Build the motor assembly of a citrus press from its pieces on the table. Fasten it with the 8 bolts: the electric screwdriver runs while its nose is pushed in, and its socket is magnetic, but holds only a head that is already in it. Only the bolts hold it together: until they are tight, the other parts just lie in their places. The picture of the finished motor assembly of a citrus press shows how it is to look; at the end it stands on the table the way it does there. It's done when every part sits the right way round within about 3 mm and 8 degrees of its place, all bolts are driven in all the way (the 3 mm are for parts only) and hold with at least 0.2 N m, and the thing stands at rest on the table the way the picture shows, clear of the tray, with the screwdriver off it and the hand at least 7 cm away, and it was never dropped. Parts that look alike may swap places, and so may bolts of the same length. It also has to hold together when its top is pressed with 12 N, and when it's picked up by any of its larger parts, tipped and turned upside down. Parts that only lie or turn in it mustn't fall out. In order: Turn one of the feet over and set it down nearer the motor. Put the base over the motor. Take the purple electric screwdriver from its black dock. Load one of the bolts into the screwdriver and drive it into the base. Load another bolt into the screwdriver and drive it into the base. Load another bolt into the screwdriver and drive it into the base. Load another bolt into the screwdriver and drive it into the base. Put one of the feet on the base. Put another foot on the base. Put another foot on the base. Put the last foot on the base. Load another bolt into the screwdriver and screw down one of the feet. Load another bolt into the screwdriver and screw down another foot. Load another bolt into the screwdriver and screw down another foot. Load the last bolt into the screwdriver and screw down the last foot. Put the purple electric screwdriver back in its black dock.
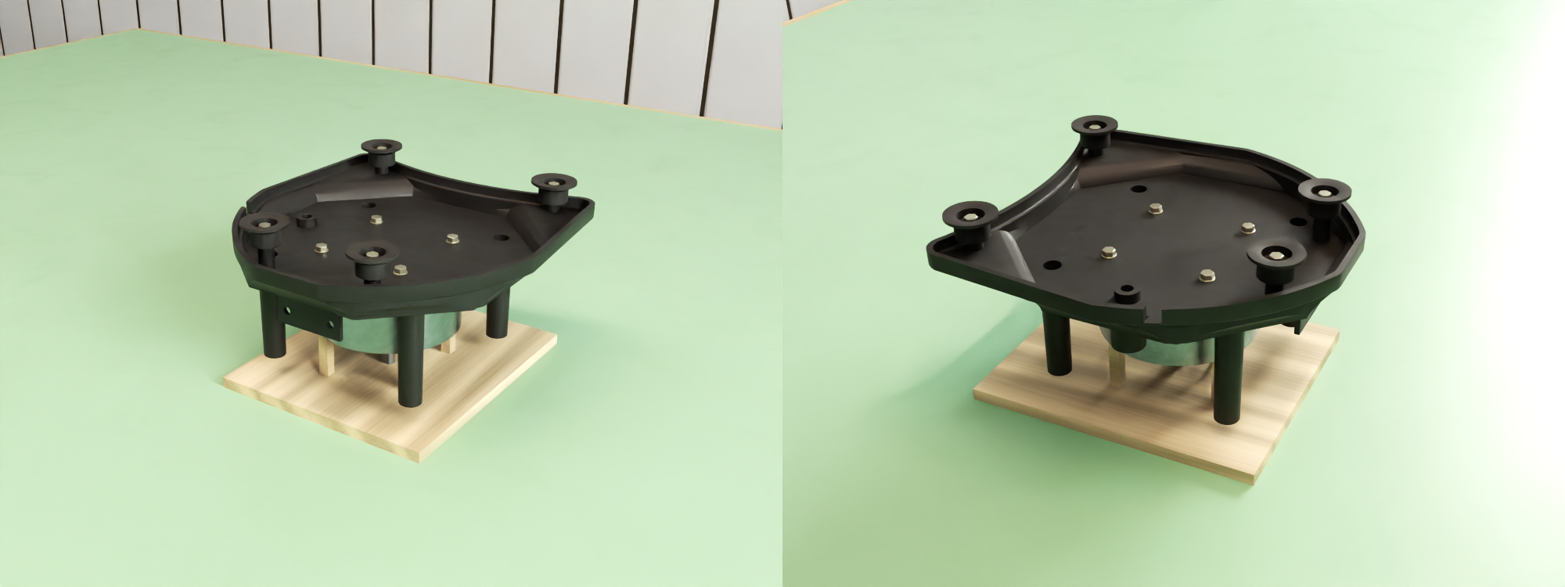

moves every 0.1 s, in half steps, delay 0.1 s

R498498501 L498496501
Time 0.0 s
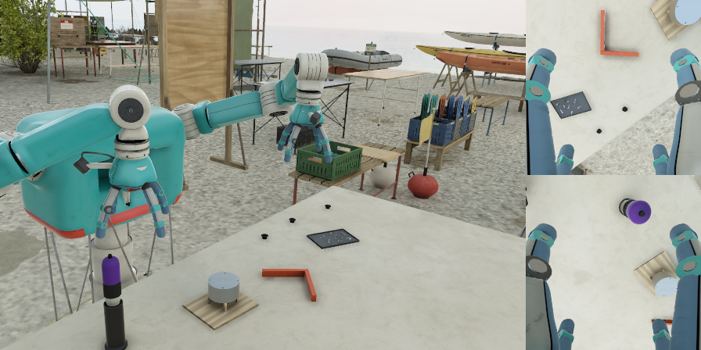C519 R443589444500600500561500579126t500427623i572500623m500572623r428500623e379567431 L529576528499600500438500421126t500573623i573500623m500427623r427500623e511553591

hold
hold
R498496501 L498498501
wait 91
E502500
E519503
E548509
E581515
E603519
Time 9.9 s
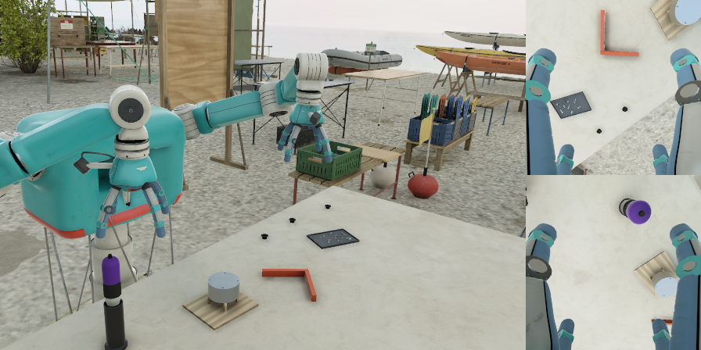C519 R443589444500600500561500579126t500427623i572500623m500572623r428500623e379567431 L529576528499600500438500421126t500573623i573500623m500427623r427500623e511553591

E607520
E590517
E557511
hold
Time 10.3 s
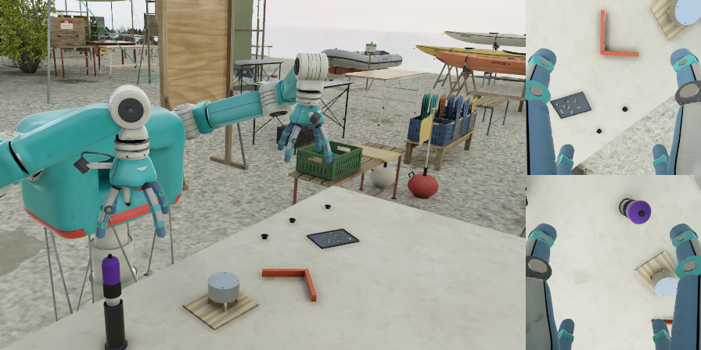C519 R443589444500600500561500579126t500427623i572500623m500572623r428500623e379567431 L529576528499600500438500421126t500573623i573500623m500427623r427500623e511553591

hold
hold
hold
hold
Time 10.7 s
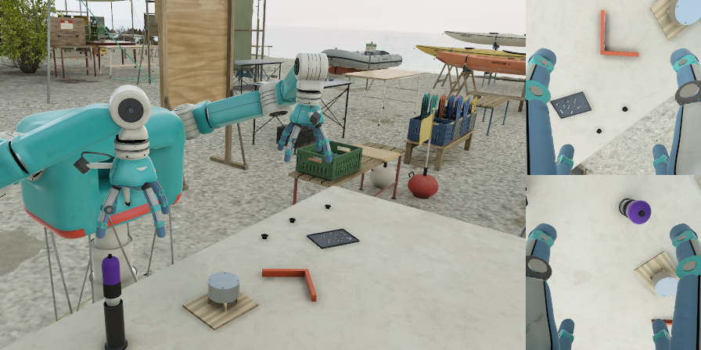C519 R443589444500600500561500579126t500427623i572500623m500572623r428500623e379567431 L529576528499600500438500421126t500573623i573500623m500427623r427500623e511553591

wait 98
E495500
E476500
E447500
E414500
E384500
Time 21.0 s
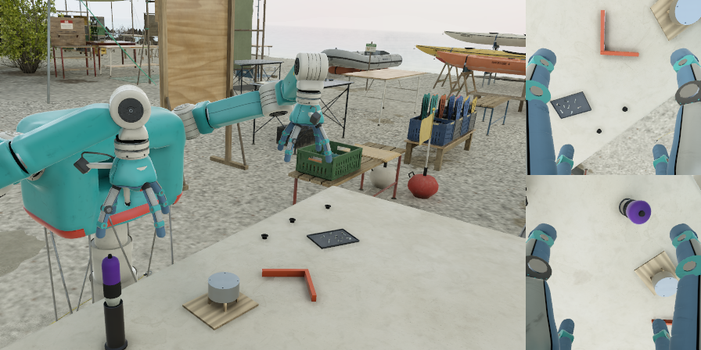C519 R443589444500600500561500579126t500427623i572500623m500572623r428500623e379567431 L529576528499600500438500421126t500573623i573500623m500427623r427500623e511553591

E362500
E349500
E348500
E357500
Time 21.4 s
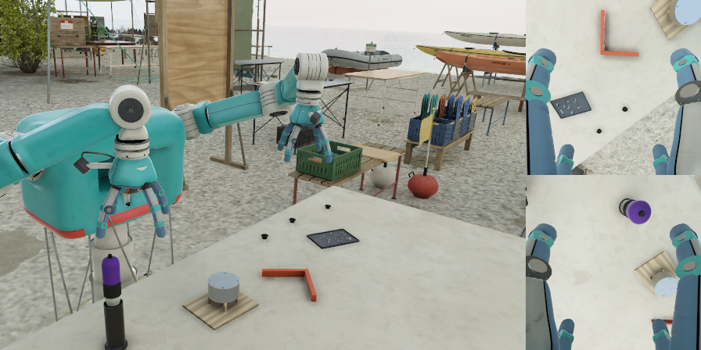C519 R443589444500600500561500579126t500427623i572500623m500572623r428500623e379567431 L529576528499600500438500421126t500573623i573500623m500427623r427500623e511553591

E378500
E406500
E442500
hold
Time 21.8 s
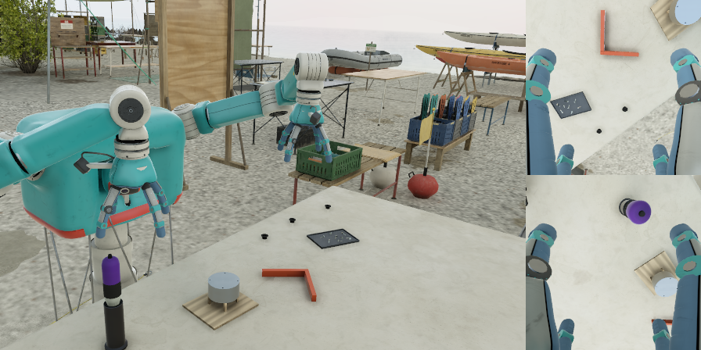C519 R443589444500600500561500579126t500427623i572500623m500572623r428500623e379567431 L529576528499600500438500421126t500573623i573500623m500427623r427500623e511553591

hold
hold
hold
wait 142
B509500500
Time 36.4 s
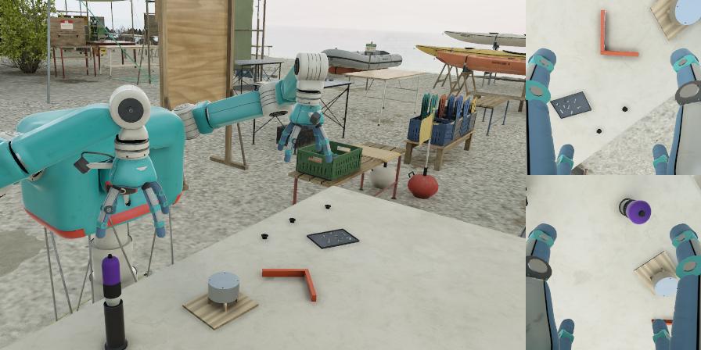C519 R443589444500600500561500579126t500427623i572500623m500572623r428500623e379567431 L529576528499600500438500421126t500573623i573500623m500427623r427500623e511553591

B523500500
B535500500
B541500500
B538500500
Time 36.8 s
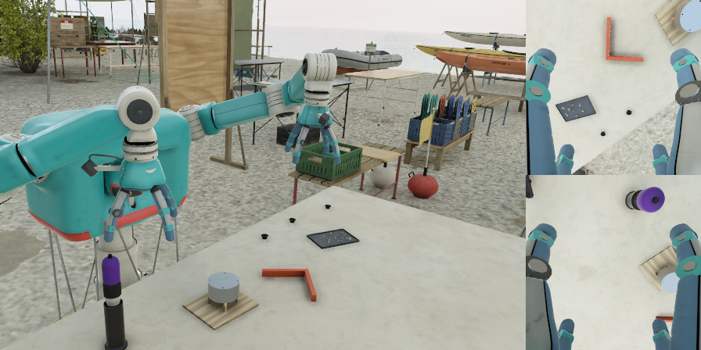C519 R452589437500600500561500579126t500427623i572500623m500572623r428500623e389567423 L538576521499600500438500421126t500573623i573500623m500427623r427500623e522553583

B526500500
hold
hold
hold
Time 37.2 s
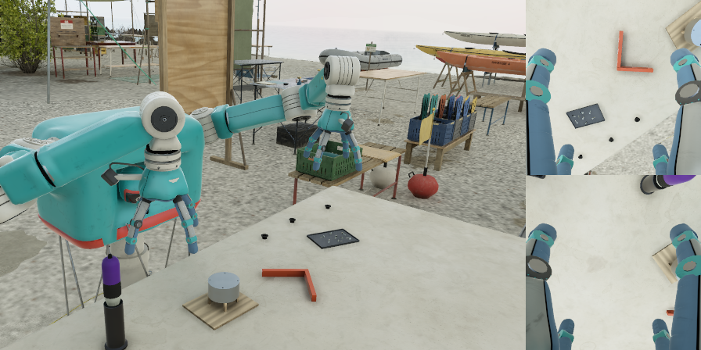C519 R459589432499600500561500579126t500427623i572500623m500572623r428500623e394567419 L545576515499600500438500421126t500573623i573500623m500427623r427500623e527553579

hold
hold
hold
hold
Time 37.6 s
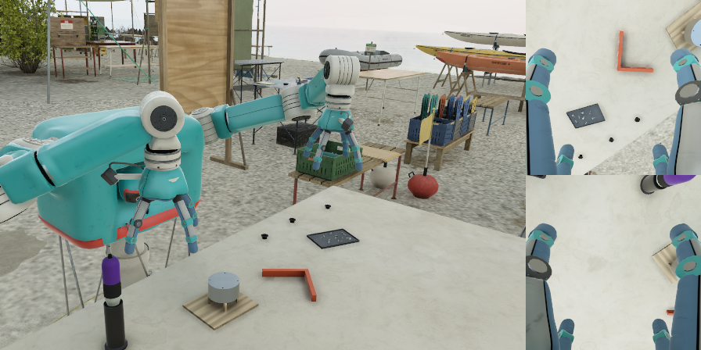C519 R459589431500600500561500579126t500427623i572500623m500572623r428500623e395567419 L545576515499600500438500421126t500573623i573500623m500427623r427500623e527553579

hold
hold
hold
hold
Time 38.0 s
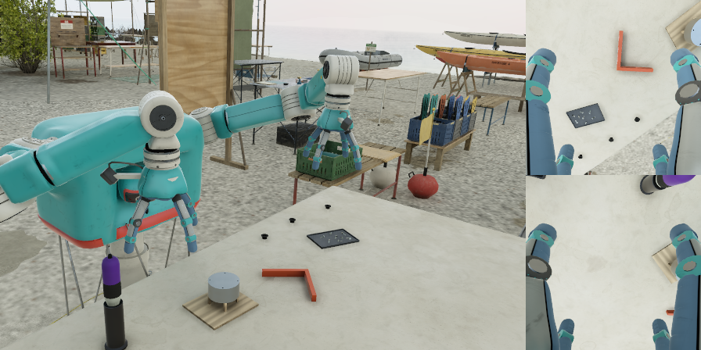C519 R459589432500600500561500579126t500427623i572500623m500572623r428500623e395567419 L545576515499600500438500421126t500573623i573500623m500427623r427500623e527553579

hold
hold
hold
hold
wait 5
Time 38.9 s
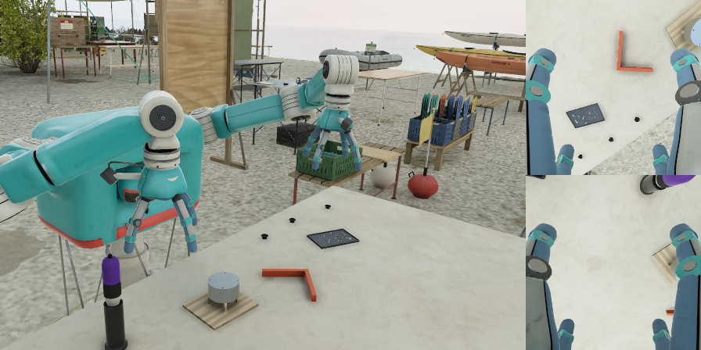C519 R459589432500600500561500579126t500427623i572500623m500572623r428500623e395567419 L545576515499600500438500421126t500573623i573500623m500427623r427500623e527553579

hold
hold
hold
hold
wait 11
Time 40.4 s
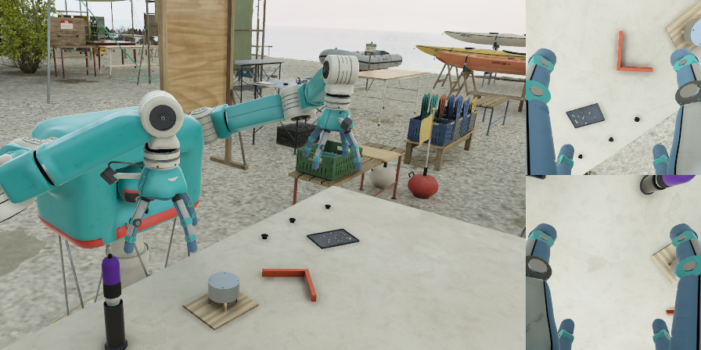C519 R459589432500600500561500579126t500427623i572500623m500572623r428500623e395567419 L545576515499600500438500421126t500573623i573500623m500427623r427500623e527553579

hold
hold
hold
hold
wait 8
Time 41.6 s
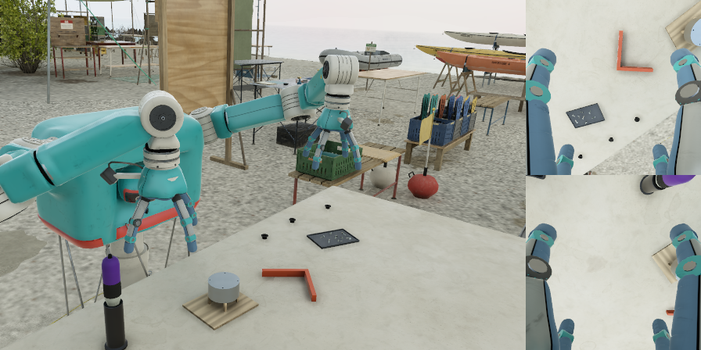C519 R459589432500600500561500579126t500427623i572500623m500572623r428500623e395567419 L545576515499600500438500421126t500573623i573500623m500427623r427500623e527553579

hold
hold
hold
hold
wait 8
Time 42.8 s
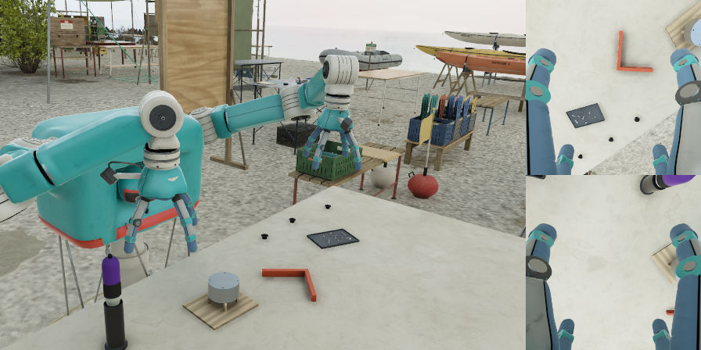C519 R459589432500600500561500579126t500427623i572500623m500572623r428500623e395567419 L545576515499600500438500421126t500573623i573500623m500427623r427500623e527553579

hold
hold
hold
hold
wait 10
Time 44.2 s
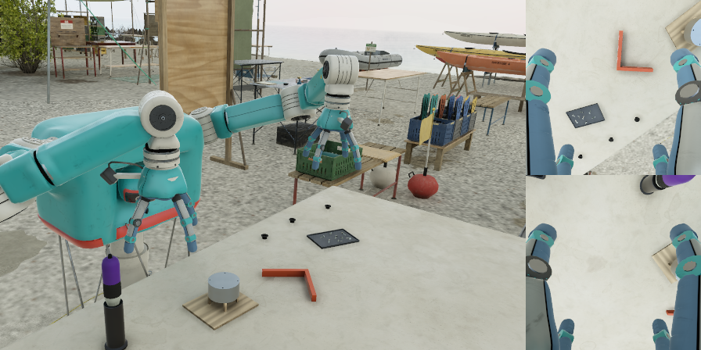C519 R459589432500600500561500579126t500427623i572500623m500572623r428500623e395567419 L545576515499600500438500421126t500573623i573500623m500427623r427500623e527553579

hold
hold
hold
hold
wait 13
